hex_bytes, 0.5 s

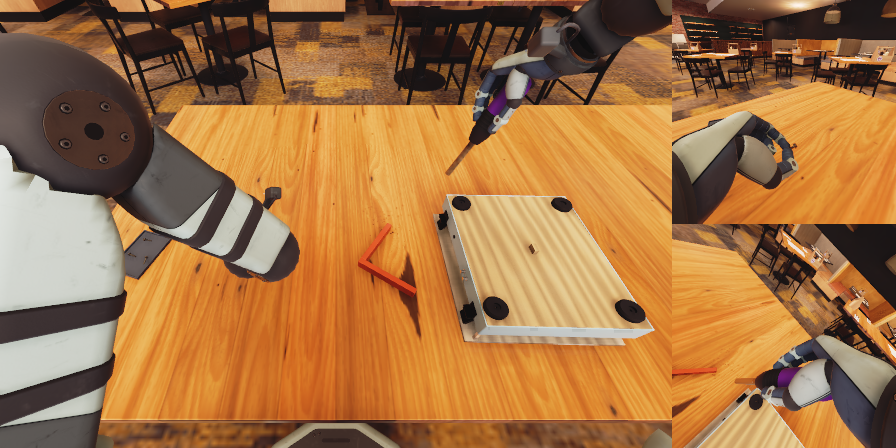R 234 248 422, -18 98 -9, -20 5 98, 25, tips 13 16 105, 18 52 106, 4 54 106, -11 46 102. L -174 446 400, 22 65 73, 95 2 -31, 0, tips 15 -33 90, 16 -44 92, 5 -36 58, -8 -35 51. Base. Head 0 50. Camera 557, 0 77 64, 100 0 0

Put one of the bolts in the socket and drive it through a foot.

8948A97987DB91D87EE038008008008008008008008008008008008009DAAAE8A24E9A7BA04FFF800800800800800800800800800800800800800800800800800
